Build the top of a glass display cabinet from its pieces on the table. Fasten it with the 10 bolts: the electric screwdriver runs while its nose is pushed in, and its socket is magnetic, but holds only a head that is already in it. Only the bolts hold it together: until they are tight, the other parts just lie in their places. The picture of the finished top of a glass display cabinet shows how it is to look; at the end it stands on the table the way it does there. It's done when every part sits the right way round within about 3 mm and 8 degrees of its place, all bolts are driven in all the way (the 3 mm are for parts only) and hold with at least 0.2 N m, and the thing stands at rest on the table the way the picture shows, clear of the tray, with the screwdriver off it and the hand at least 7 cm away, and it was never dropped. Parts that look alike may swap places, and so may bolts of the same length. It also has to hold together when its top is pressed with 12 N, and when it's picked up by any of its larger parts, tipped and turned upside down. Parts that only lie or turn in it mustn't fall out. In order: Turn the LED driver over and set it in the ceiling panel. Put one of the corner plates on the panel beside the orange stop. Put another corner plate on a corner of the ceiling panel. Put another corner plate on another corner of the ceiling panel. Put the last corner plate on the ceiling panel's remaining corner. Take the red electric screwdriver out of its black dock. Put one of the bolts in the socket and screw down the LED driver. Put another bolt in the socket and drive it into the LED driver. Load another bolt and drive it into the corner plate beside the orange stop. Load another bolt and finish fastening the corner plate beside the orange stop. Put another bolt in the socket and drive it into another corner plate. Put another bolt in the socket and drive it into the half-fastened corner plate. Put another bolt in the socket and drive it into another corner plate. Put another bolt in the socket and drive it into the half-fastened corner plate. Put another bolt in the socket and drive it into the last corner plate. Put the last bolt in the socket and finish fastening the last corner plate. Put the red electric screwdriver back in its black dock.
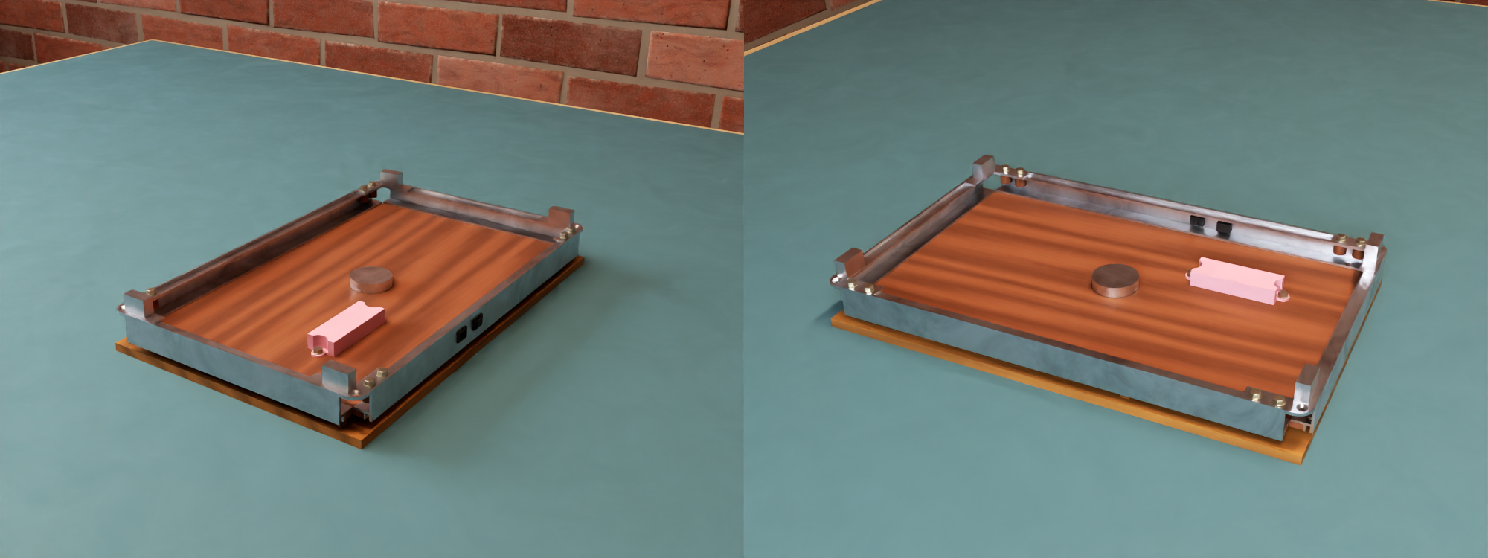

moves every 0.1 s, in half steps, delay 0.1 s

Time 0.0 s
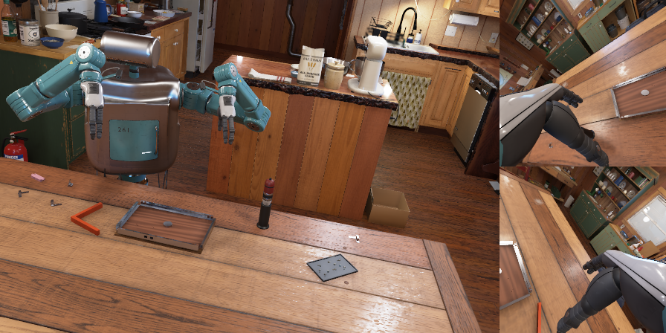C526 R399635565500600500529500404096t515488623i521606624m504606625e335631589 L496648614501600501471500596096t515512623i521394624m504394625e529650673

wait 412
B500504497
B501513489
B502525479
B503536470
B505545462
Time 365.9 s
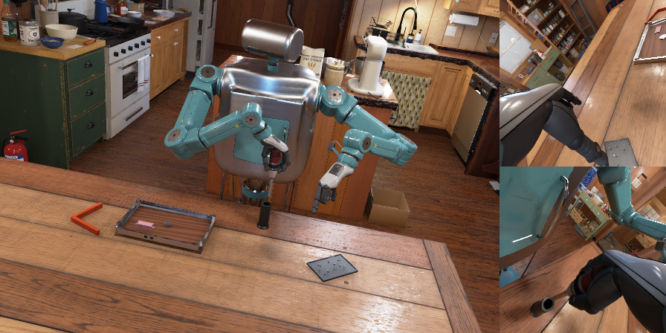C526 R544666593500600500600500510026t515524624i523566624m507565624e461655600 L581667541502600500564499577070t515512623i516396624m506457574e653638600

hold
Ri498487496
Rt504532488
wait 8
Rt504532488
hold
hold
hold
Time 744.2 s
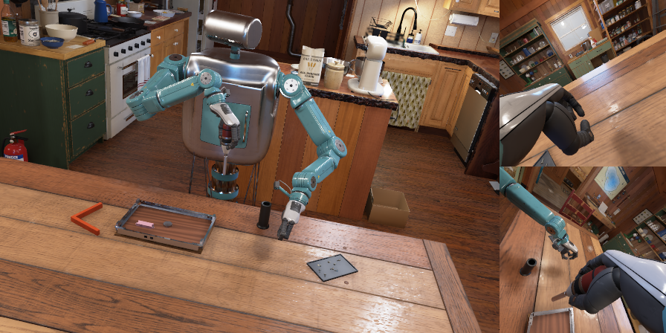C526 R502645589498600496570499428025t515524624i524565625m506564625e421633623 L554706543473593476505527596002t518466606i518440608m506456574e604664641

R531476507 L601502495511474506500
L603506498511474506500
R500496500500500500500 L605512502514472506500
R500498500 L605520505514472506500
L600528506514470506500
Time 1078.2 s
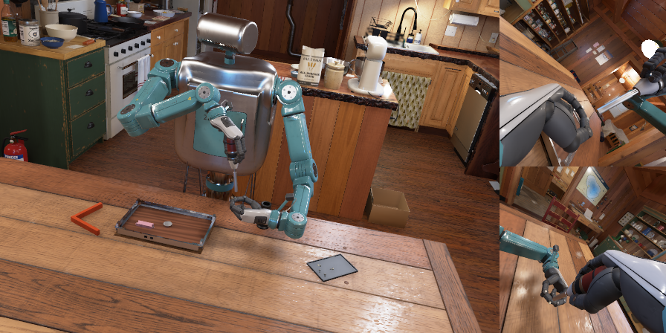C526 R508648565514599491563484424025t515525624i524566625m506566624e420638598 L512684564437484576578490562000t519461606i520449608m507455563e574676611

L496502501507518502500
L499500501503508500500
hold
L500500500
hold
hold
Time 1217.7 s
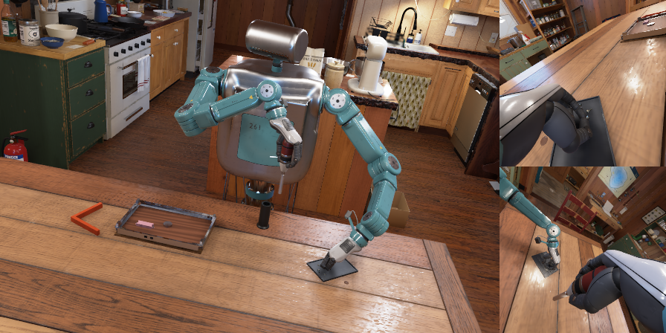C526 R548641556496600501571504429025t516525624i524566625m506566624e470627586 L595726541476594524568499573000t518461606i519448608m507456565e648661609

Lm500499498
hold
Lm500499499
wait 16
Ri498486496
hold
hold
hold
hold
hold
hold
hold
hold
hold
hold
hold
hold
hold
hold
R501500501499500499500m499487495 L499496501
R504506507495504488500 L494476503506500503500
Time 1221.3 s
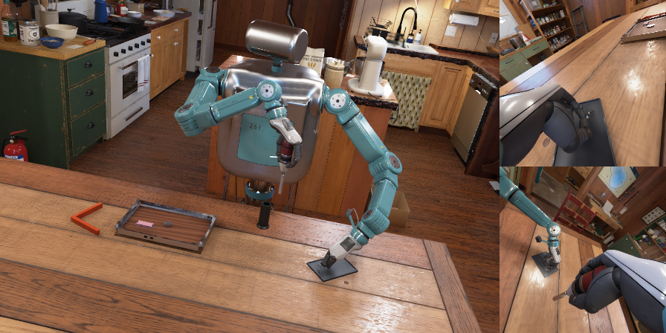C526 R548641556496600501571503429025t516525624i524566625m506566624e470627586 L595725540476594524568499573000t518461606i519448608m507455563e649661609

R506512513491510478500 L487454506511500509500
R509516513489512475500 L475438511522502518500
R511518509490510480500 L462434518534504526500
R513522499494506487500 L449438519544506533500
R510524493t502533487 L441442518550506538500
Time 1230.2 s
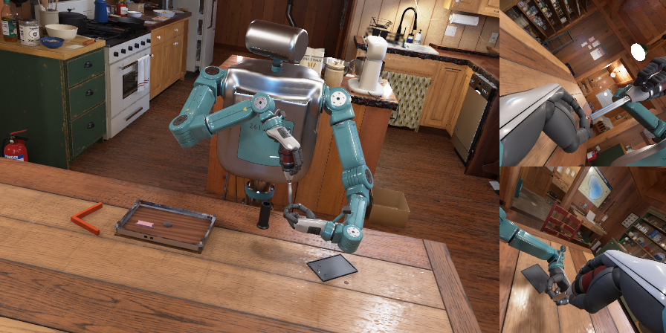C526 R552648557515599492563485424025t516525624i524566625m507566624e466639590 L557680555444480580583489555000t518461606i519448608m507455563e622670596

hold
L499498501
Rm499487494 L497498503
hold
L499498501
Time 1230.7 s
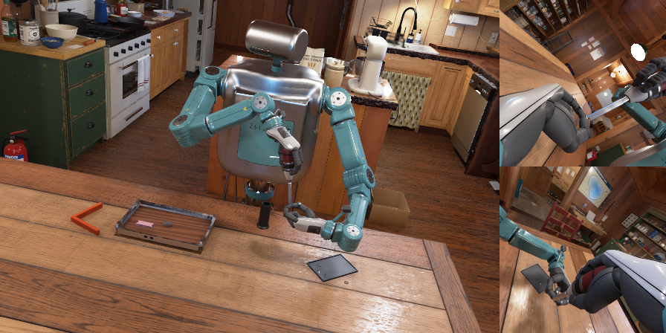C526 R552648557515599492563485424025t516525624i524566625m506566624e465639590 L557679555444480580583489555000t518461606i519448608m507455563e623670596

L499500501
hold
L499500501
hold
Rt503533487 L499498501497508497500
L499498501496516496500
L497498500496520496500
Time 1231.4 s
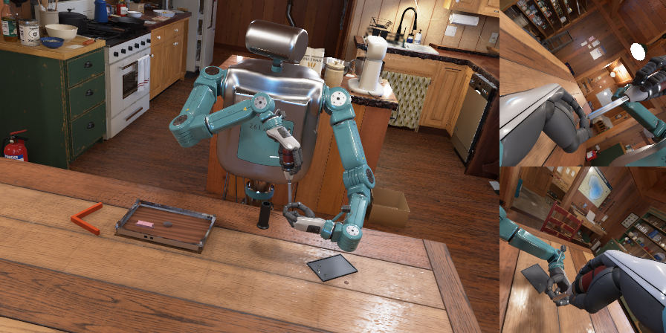C526 R552648557515599492563485424025t516525624i524566625m506565624e466639590 L557679556447482583585488552000t518461606i519448608m507455563e621669594

L497498500499518496500
L500498500499512496500i501505497
L500500500499504499500
hold
hold
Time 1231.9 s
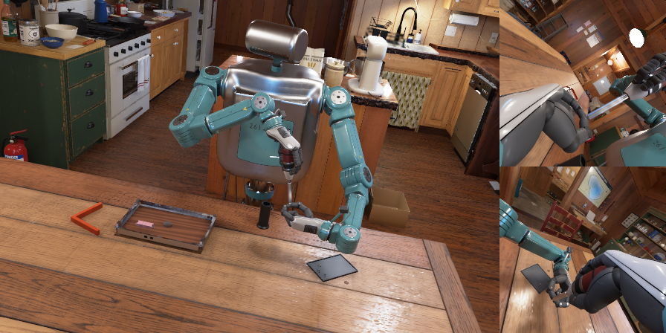C526 R552648557515599492563485424025t516525624i524566625m506565624e466639590 L557679556455484588589487543000t518461606i519448608m507455563e618666590

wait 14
Rt502533487
L500500500499492501500
L500498500497486503500
Rt503533487 L501498501497482503500
L500498500497480503500
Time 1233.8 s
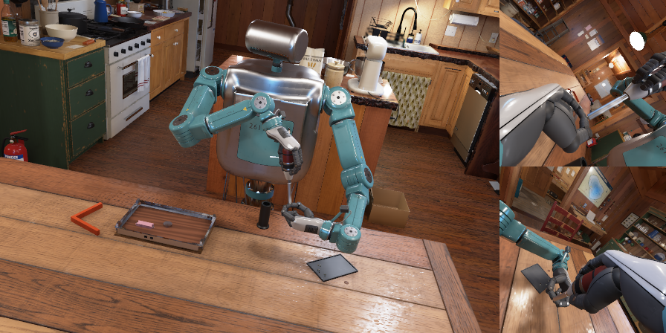C526 R552648557515599492563485424025t515525624i524566625m506566624e466639590 L557679556450485585586488549000t518461606i519448608m507455563e622669594

L500500500496474501500
Rm500487495 L501500501494470503500
L503500503494466503500
L503498503494464503500
L501498501493464504500
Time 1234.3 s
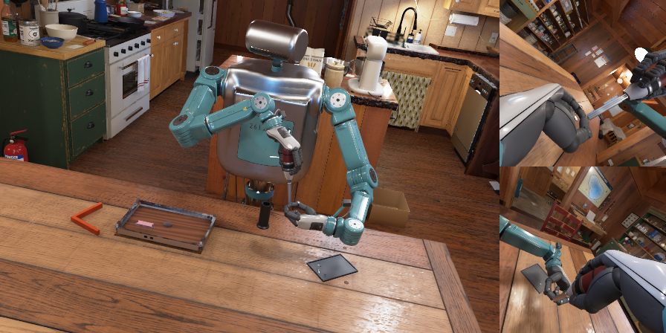C526 R552648557515599492563485424025t515525624i524566625m506566624e466639590 L556679555429487570571493570000t518461606i519448608m507455563e631674607

L501498501493466504500
L501500501494466505500e520514555
L501500501496470504500
L501500499499488501500
L501500499501506499500
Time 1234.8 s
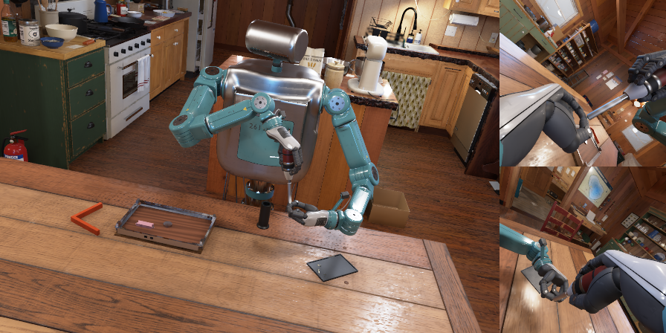C526 R552648557515599492563485424025t515525624i524566625m506566624e466639590 L556679555413488548548499588000t518461606i519448608m507455563e635677619

L499500499504520499500
L497500500506526497500
L499500501503518497500
hold
L500500500500502500500
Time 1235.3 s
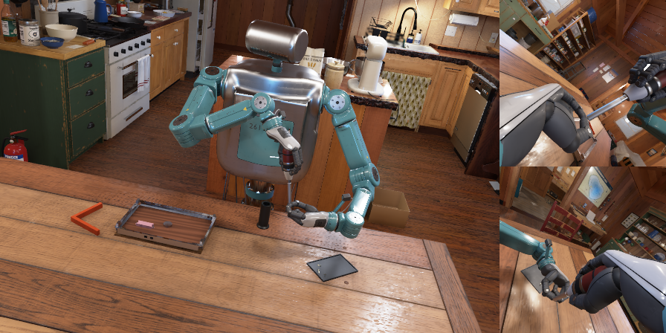C526 R552648557515599492563485424025t515525624i524566625m506566624e466639590 L556679555420488559560496580000t518461606i519449607m507455563e633675612

L500500500
hold
hold
hold
hold
hold
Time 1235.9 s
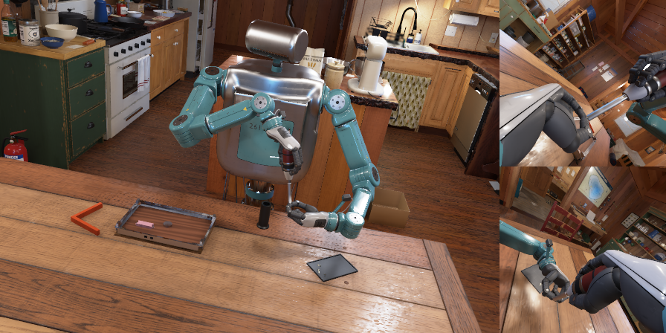C526 R552648557515599492563485424025t515525624i524566625m506566624e466639590 L556679555421488560561496579000t518461606i519449607m507455563e633675612

hold
hold
Rt504533487
hold
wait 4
Ri498487496
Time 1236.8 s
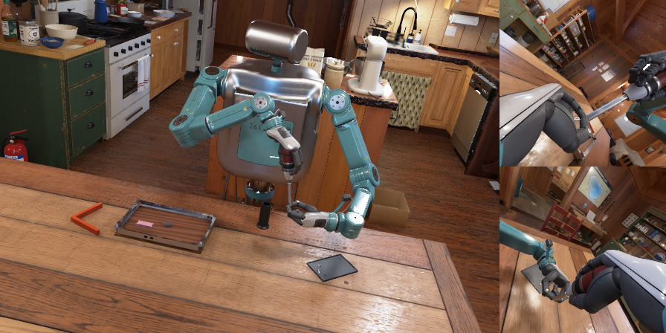C526 R552648557515599492563485424025t516525624i524566625m506566624e466639590 L556679555421488560561496579000t518461606i519449607m507455563e633675612

L500498500495500494500t500496498
L501498499488500484500i501504497
L503498497485500481500i501504498
Rt503533487 L503500497487500482500t500497499i501503498
L503506497491500490500
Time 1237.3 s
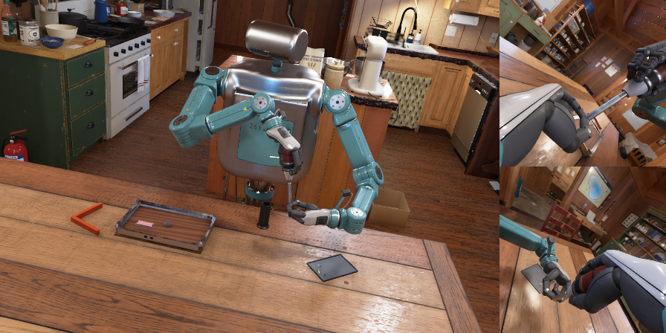C526 R552648557515599492563485424025t516525624i524566625m506566624e466639590 L556679555420503560560496580000t518461606i520449608m507455563e637672611

L501512499496500496500
L503518500t500497498m500500501
L504518499t500497498i500503498
L503514497t500497499i500503499
Lt500497499
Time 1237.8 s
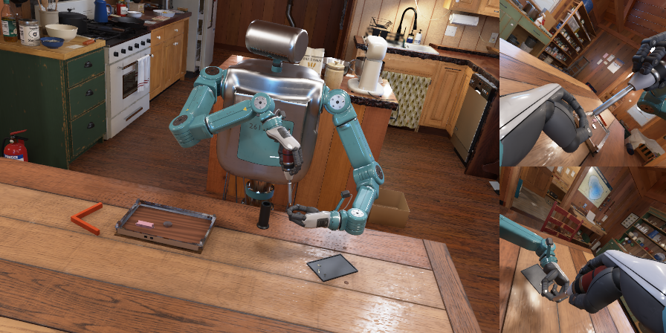C526 R552648557515599492563484424025t516525624i524566625m506566624e465639590 L557683555420505560560496580000t518460606i520450607m507455563e636672611

hold
hold
Lt500496498
Lm500500501
hold
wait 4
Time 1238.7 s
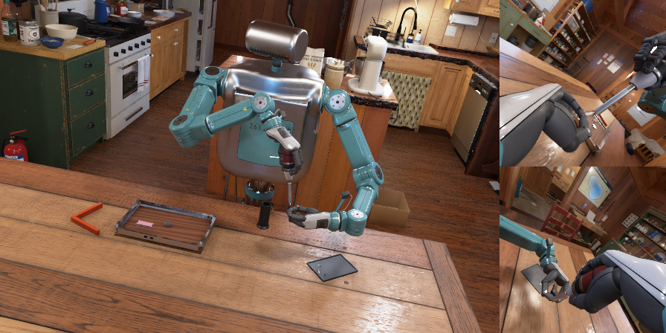C526 R552648557515599492563485424025t516525624i524566625m506566624e466639590 L557684554420505560560496580000t518460606i519450607m507455564e636673610

hold
hold
hold
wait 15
Rm500487494
hold
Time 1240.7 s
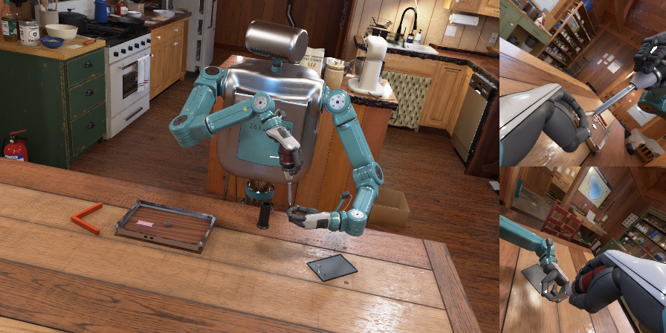C526 R552648557515599492563485424025t516525624i524566625m506566624e466639590 L557684554420505560560496580000t518460606i519450607m507455564e636673610

hold
hold
hold
hold
hold
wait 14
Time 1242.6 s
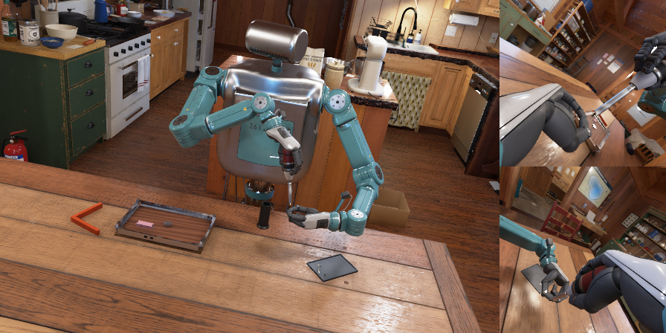C526 R552648557515599492563485424025t516525624i524566625m507566624e466639590 L557684554420505560560496580000t518460606i519450607m507455564e636673610

hold
hold
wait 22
R486504505499492499500 L506500495497502497500
R460512512497478497500 L513502485493504495500
R435522518497466497500 L501508483482508489500t500498499i500501499m500500501
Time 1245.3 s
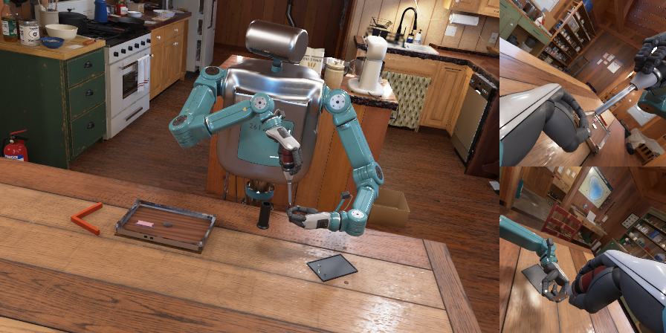C526 R551649557515599492565484425025t516525624i524566625m507566624e464640591 L558684554421506561561496579000t518460606i519450607m507455564e636672610

R424530523496460496500 L478516490468514483500t500501499i499497500m500499503
R418534528497456494500 L450522502455520474500t500505500i499492500m500501507
R411538532497454494500 L427528512446526468500t500506501i499491501m500501504
R408540532497454494500 L413532520441528464500t500505501m499500503
R411542532497456494500 L408534524438528464500m499500502e468488462
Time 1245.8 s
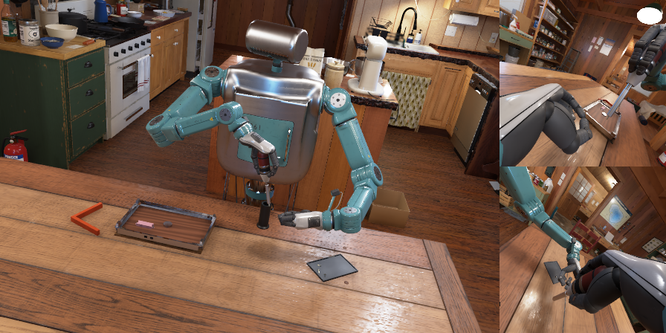C526 R530658565522598496588479457025t516525624i524566625m507566624e437648607 L548691554438545564574509566000t517464606i518442608m507456570e629670599

R415540531497456494500 L408534524438528464500
R415540534497458494500 L411532524438528464500m500500502
R415542534496458496500 L411532524439528466500m500500502
R416544535496458496500 L411534527441526467500m500500502
R418544534496460496500 L418534526445524469500
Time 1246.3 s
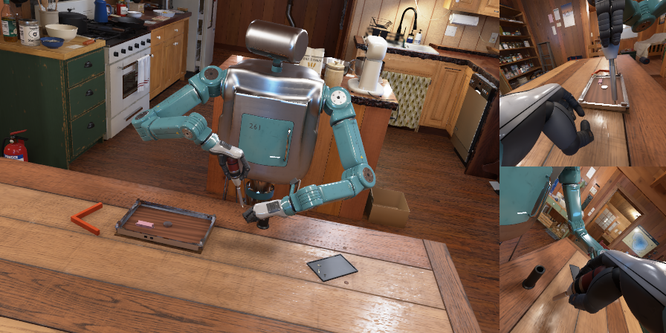C526 R509668573526596501596474490025t516525624i524566625m507566624e426650621 L527701558471586541591512540003t517466607i518440608m506456572e619667591

R419542536496462496500 L427532523450522472500m500500501
R425538536497464497500 L437528519457518477500
R432536532499466499500 L448524517464516481500
R445536526499472499500 L467516511477510486500
R459534521499480499500 L486506505489504494500
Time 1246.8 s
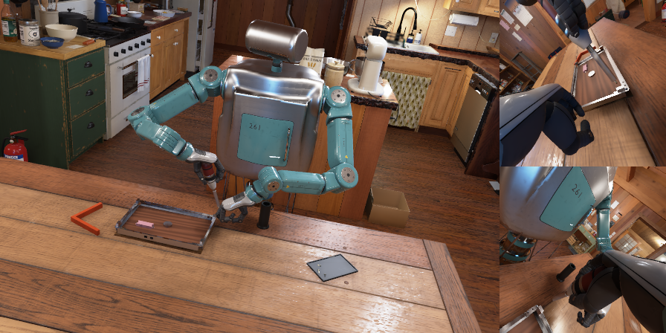C526 R488680583529595508592470526025t516525624i524566625m507566624e420651632 L509710563499600502598500518003t517466607i518440608m506456574e601666586

R475534514500488500500
R488530508500494500500
R497522503
hold
R500500500
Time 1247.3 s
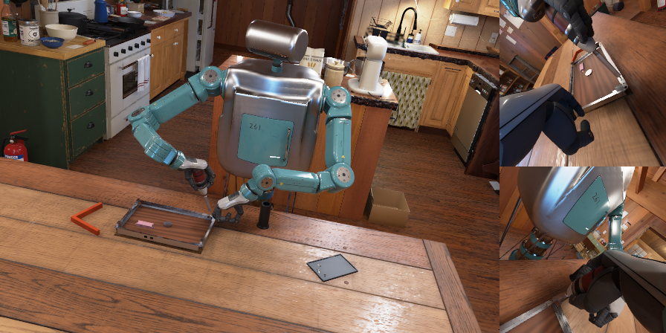C526 R483688585529595510589469533025t516525624i524566625m507566624e420653633 L508710563501600499599499517003t517466607i518440608m506456574e600666586

hold
hold
hold
hold
hold
hold
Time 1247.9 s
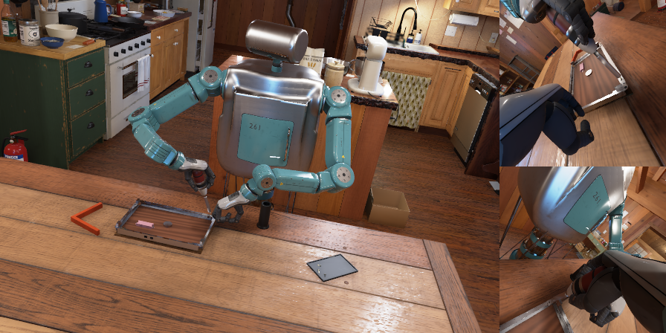C526 R483688585529595510589470533025t516525624i524566625m507566624e420653633 L508710563501600499598499517003t517466607i518440608m506456574e600666586

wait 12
Ri498488496
hold
hold
hold
hold
hold
hold
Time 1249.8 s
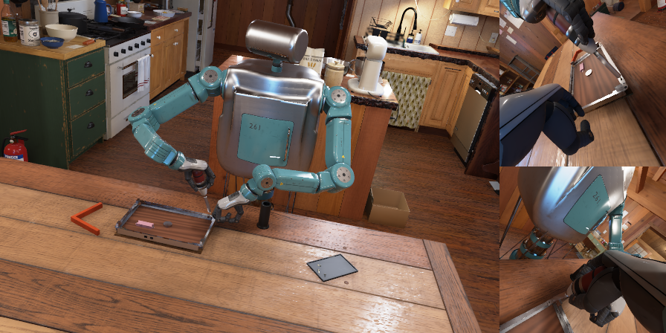C526 R483688585529595510589470533025t516525624i524566625m507566624e420653633 L508710563501600499598499517003t517466607i518440608m506456574e600666586

hold
hold
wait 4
Rt504534486
hold
hold
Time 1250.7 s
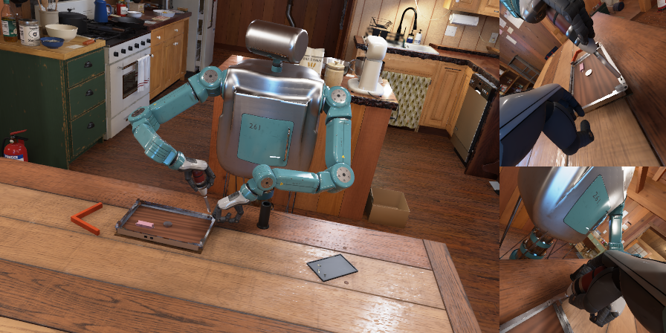C526 R483688585529595510589470533025t516525624i524566625m507566624e420653633 L508710563501600499598499517003t517466607i518440608m506456574e600666586

hold
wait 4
Rt502533486
hold
hold
hold
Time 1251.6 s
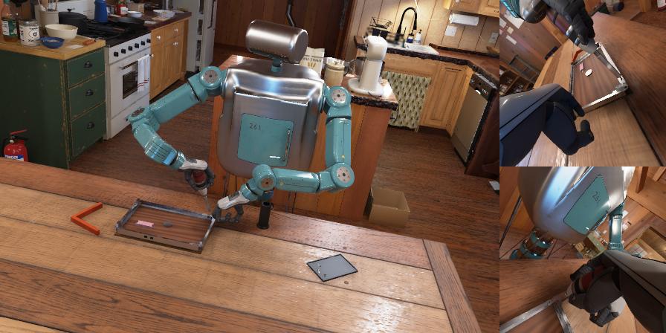C526 R483688585529595510589470533025t517526624i524566625m507566624e420653633 L508710563501600499598499517003t517466607i518440608m506456574e600666586

Rt502533487
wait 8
Ri498488497
hold
hold
R501500501
R506504500t501533487
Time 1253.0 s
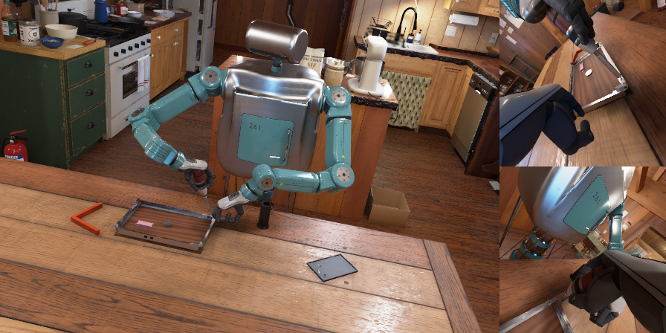C526 R483688585529595510589470533025t517526624i524566625m507566624e420653633 L508710563501600499598499517003t517466607i518440608m506456574e600666586

R510508502497500500500
R508508500
R506506500
R503504500m499486494
hold
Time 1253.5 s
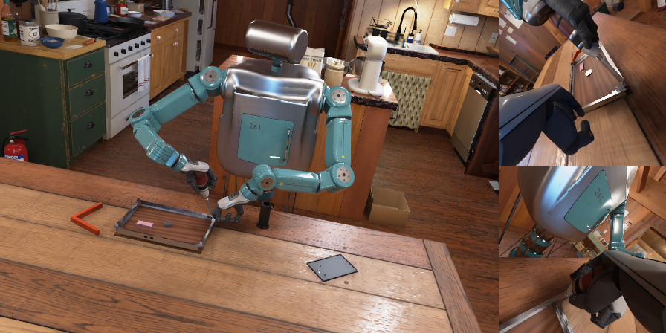C526 R485690585529595508589470533025t516526624i524566625m507566624e421654634 L508710563501600499598499517003t517466607i518440608m506456574e600666586

R500500500
R499502499
hold
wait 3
R499502499
hold
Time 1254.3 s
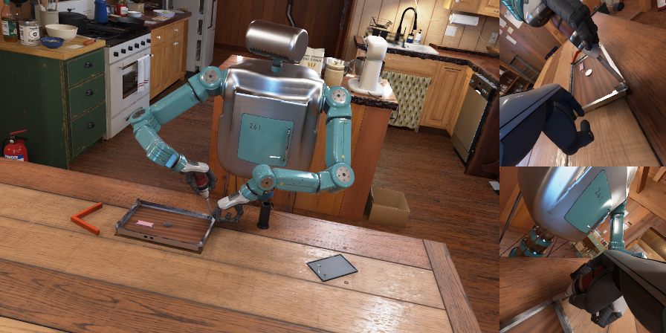C526 R485690585529595509589470533025t516526624i524566625m507566624e421654633 L508710563501600499598499517003t517466607i518440608m506456574e600666586

R499502499
R499500499500500503500
R507498502497500508500i498487496
R517494507495500515500
R526492511492500524500
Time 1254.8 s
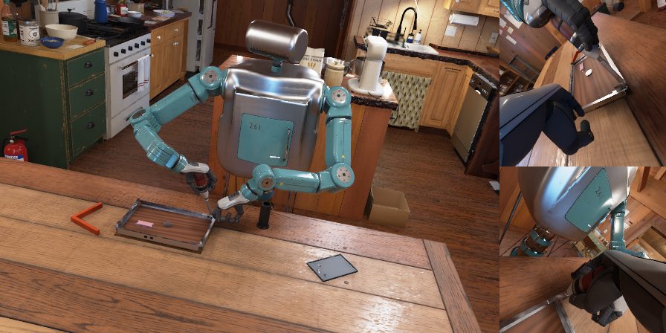C526 R485691585527596508590472534025t516526624i524566625m507566624e421654633 L508710563501600499598499517003t517466607i518440608m506456574e600666586

R533492513490500528500e499486484
R536492513489500529500
R536494513490500528500
R529496511490500522500
R519496507492500515500
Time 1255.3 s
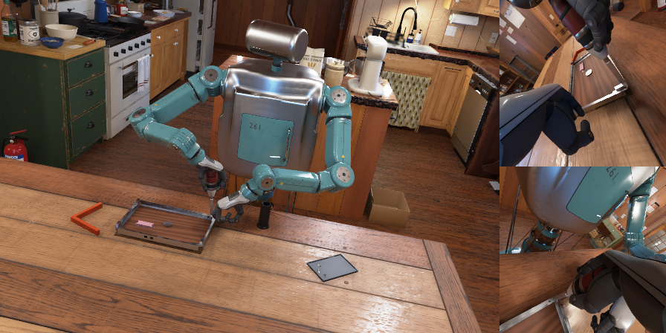C526 R492690588504600500594496535025t516526624i524566625m507566624e422652629 L508710563501600499599499517003t517466607i518440608m506456574e600666586

R511498503
R504498502500500503500
hold
Rt503533487
R500500500
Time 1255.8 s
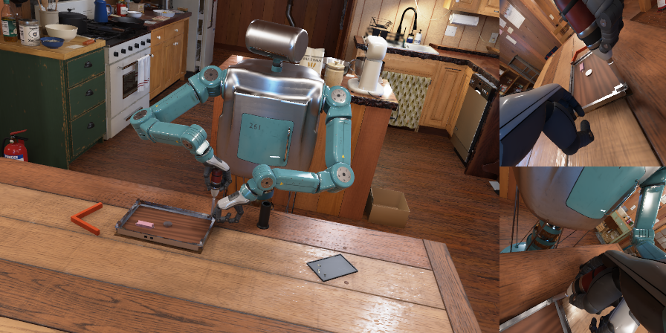C526 R495690589496600497594505535025t516526624i524566625m507566624e424652626 L508710563501600499599499517003t517466607i518440608m506456574e600666586

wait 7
R500502500
R500504500
R501506499
hold
hold
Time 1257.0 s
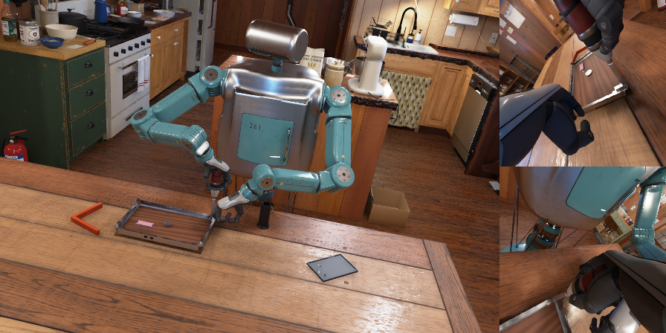C526 R495690589496600497594504535025t516526624i524566625m507566624e424652626 L508710563501600499598499517003t517466607i518440608m506456574e600666586

R500504500
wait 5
R500506500
R500510500
R500512500
R500512500
R500512500
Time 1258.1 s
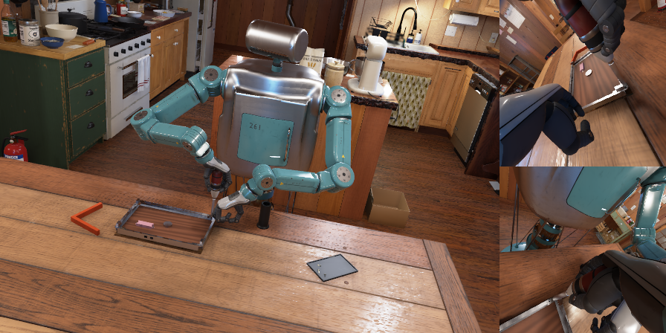C526 R495691589496600497594505535025t516526624i524566625m507566624e424653626 L508710563501600499598499517003t517466607i518440608m506456574e600666586

R500512500
Rt502533487
R499512499
hold
R500512500
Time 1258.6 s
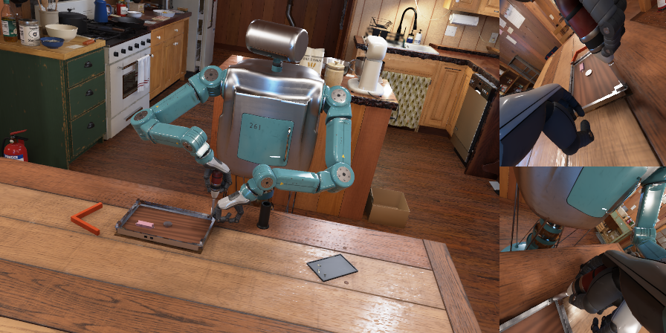C526 R495691589496600497594505535025t516526624i524566625m507566624e424653626 L508710563501600499598499517003t517466607i518440608m506456574e600666586

hold
R500512500
hold
R500512500
hold
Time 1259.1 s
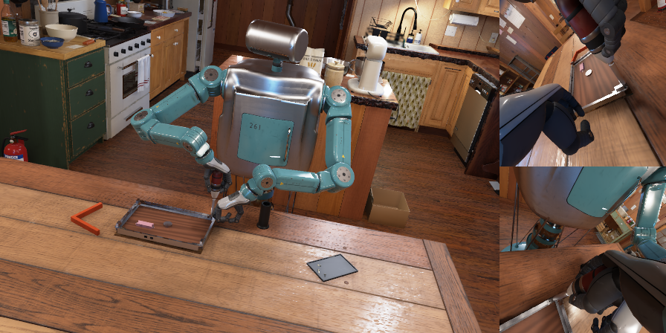C526 R495691589496600497594505535025t516526624i524566625m507566624e424653626 L508710563501600499598499517003t517466607i518440608m506456574e600666586

Rm499487495
hold
R499512499
hold
R500514500
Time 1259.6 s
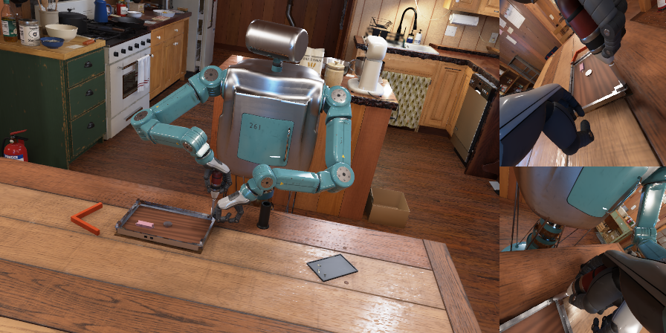C526 R495692589496600497594505535025t516526624i524566625m506566624e424653626 L508710563501600499598499517003t517466607i518440608m506456574e600666586

hold
hold
R499512499
hold
R499512499
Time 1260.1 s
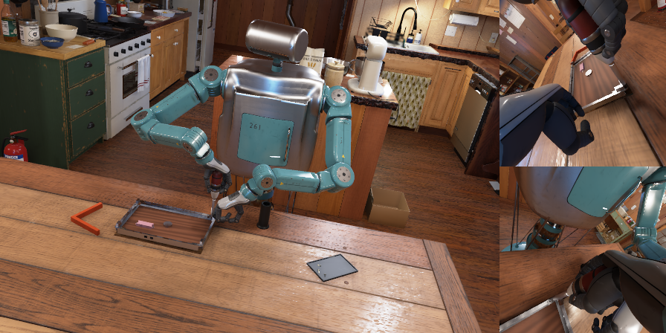C526 R495692589496600497594505535025t516526624i524566625m506565624e424653626 L508710563501600499598499517003t517466607i518440608m506456574e600666586

hold
hold
hold
hold
hold
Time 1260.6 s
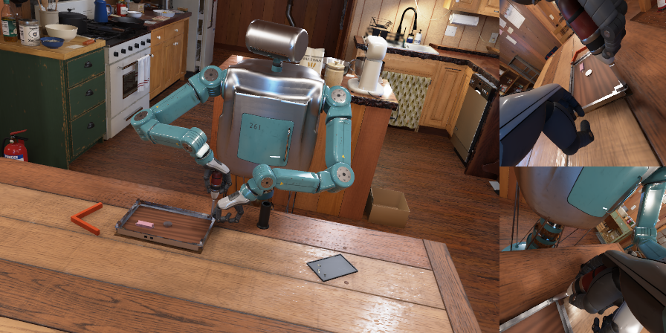C526 R495692589496600497594505535025t513525624i524565625m506566624e424653627 L508710563501600499598499517003t517466607i518440608m506456574e600666586

Ri498489497
R500512497t509534487m499485494
hold
Rm499487495
hold
